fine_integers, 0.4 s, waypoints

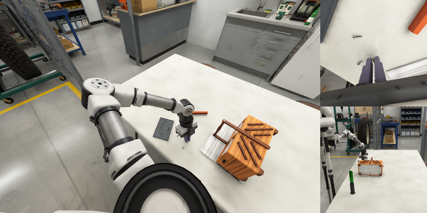R 568 -117 30, -24 -19 -95, 62 -79 0, 6. Base. Head 5 49. Camera 248 7 670, 65 6 -76, 9 -100 0
56835,-11674,2984,28408,9851,-4432,631,0,0,0,943,8568

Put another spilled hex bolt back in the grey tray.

58181,-7602,5152,27722,11301,-4420,582,-9,-15,-4,953,8568
